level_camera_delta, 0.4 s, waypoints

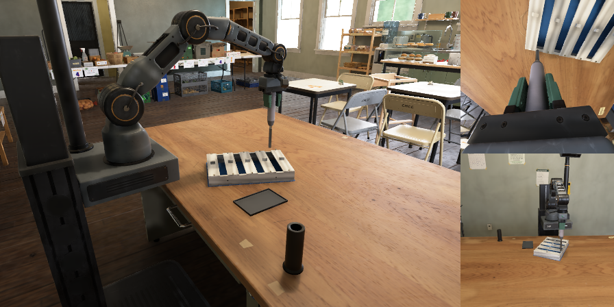R 159 271 1171, -1 100 1, -88 0 -47, 30. Base. Camera 514, -1 38 93, 100 2 0

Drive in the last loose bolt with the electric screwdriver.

R524506503500500500471 B500500500
